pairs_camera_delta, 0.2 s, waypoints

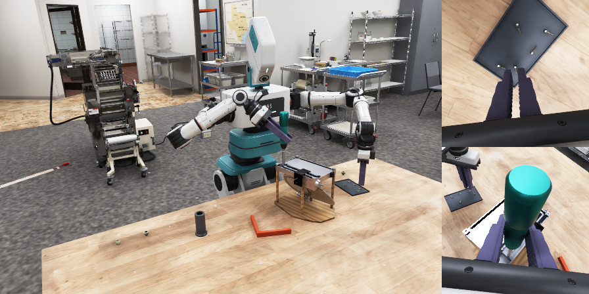R 275 -35 1405, 76 65 -3, -32 33 -89, 30. L 651 161 1588, 6 94 34, 42 -33 85, 10. Base. Camera 768, -5 -94 -34

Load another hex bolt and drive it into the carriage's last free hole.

R: position x=+0 y=+5 z=+2 rotation rx=+0.3 ry=+0.0 rz=+0.0 grip=-30 | L: position x=+0 y=+0 z=+0 | base forward=+0 left=+0 turn_left=+0.0
